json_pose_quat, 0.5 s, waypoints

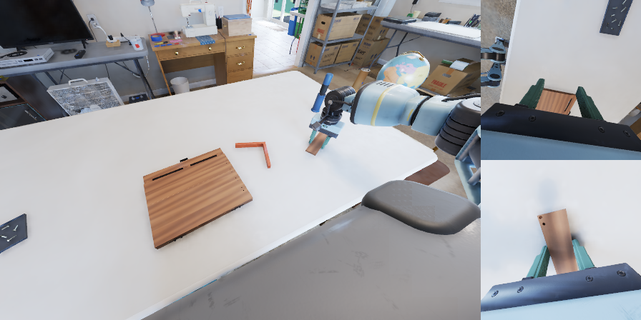R 531 -542 773, 0 0 -100, 89 46 0, 44. L 410 309 1006, 21 0 -98, 96 21 20, 62. Base. Head -23 50. Camera 199 -31 1263, 59 -26 -77, -40 -92 0
{"right": {"position": [0.531, -0.542, 0.773], "rotation": [0.000, -0.518, -0.855, 0.002], "gripper": 0.044}, "left": {"position": [0.410, 0.309, 1.006], "rotation": [0.080, 0.624, 0.774, 0.065], "gripper": 0.062}, "base": [0.000, 0.000, 0.000], "head": [-0.409, 0.874]}

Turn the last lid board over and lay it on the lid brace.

{"right": {"position": [0.530, -0.542, 0.790], "gripper": 0.034}, "head": [-0.408, 0.874]}
